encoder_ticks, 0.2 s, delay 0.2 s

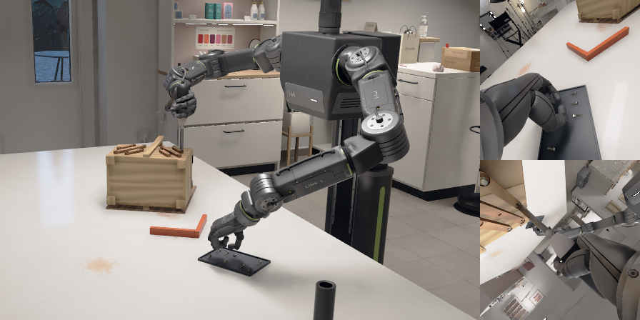R joints 51 71 -63 120 -45 31 20, 478 -127 287, 79 59 -19, -62 75 -23, 0, tips 14 41 102, 17 47 104, 4 29 98, -11 39 103, -23 40 90. L joints 49 59 -79 85 100 -32 -25, 500 254 24, -14 -18 -97, -80 60 0, 3, tips 14 -28 91, 15 -51 92, 6 -37 62, -9 -34 55, -18 -32 50. Torso joints 746. Base. Camera 1152 1483 622, -47 -84 -26, -88 48 4
2631,2851,1332,3410,1541,2397,2273,0,14,41,102,17,47,104,4,29,98,-11,39,103,-23,40,90,2608,2714,1146,3019,3186,1689,1769,3,14,-28,91,15,-51,92,6,-37,62,-9,-34,55,-18,-32,50,746,0,0,2048

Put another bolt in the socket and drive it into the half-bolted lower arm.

2638,2853,1331,3412,1536,2400,2282,0,17,56,94,17,29,96,4,28,98,-11,39,103,-26,39,91,2608,2714,1146,3020,3186,1689,1769,3,14,-28,91,15,-51,92,6,-37,62,-9,-34,55,-18,-32,50,746,0,0,2048
